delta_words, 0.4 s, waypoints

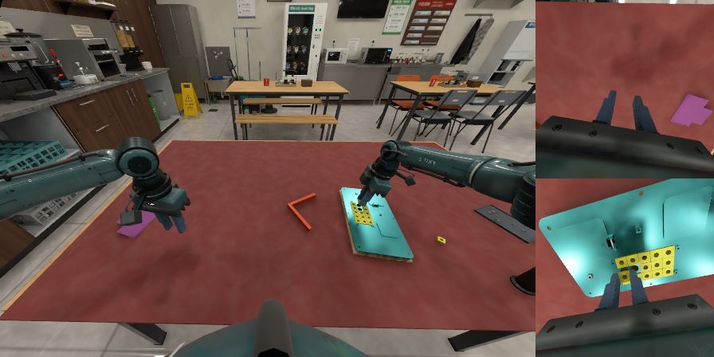R 347 464 469, -14 99 3, -17 1 -98, 19. L -242 383 291, 1 100 0, -97 1 23, 30. Base. Camera 517, 0 61 79, 100 0 0

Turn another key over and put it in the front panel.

R left 1 down 7 close 7 B500500500
